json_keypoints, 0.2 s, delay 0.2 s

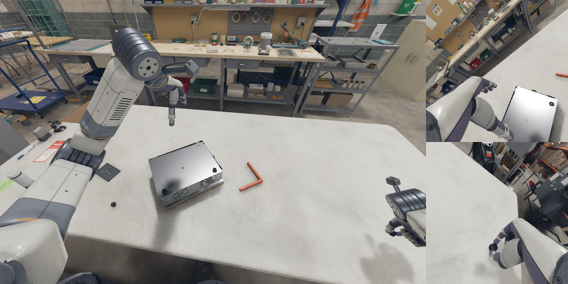R 408 -620 832, 0 1 -100, -17 -99 -1, 6, tips 15 31 124, 16 61 125, 7 44 66, -10 42 59, -21 41 54. L 549 188 1181, 0 1 -100, -100 0 0, 96, tips 15 12 123, 21 -106 124, 4 -106 125, -13 -107 122, -28 -104 102. Base. Camera 131 6 1466, 71 11 -69, 15 -99 0
{"right": {"points": [407.8, -621.4, 952.0, 410.1, -607.3, 832.1, 405.6, -633.1, 831.9], "thumb": [15.0, 31.2, 123.9], "index": [15.8, 61.2, 125.5], "middle": [6.5, 43.7, 66.4], "ring": [-10.4, 41.6, 59.1], "little": [-21.2, 40.5, 53.7]}, "left": {"points": [548.4, 187.6, 1301.1, 490.5, 188.4, 1181.1, 606.5, 188.5, 1181.2], "thumb": [15.1, 12.0, 123.1], "index": [21.1, -105.7, 124.2], "middle": [4.0, -106.2, 125.3], "ring": [-12.6, -106.9, 121.5], "little": [-28.1, -104.4, 102.2]}, "base": [0.0, 0.0, 0.000]}

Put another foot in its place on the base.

{"right": {"points": [407.8, -617.3, 954.9, 409.5, -607.0, 834.9, 406.1, -626.7, 834.9], "thumb": [15.3, 36.1, 122.7], "index": [15.8, 55.6, 123.5], "middle": [6.5, 43.8, 66.4], "ring": [-10.6, 41.9, 58.9], "little": [-20.6, 40.2, 53.9]}, "left": {"points": [548.5, 193.3, 1300.3, 490.6, 193.5, 1180.2, 606.6, 193.6, 1180.3]}, "base": [0.0, 87.2, 0.000]}
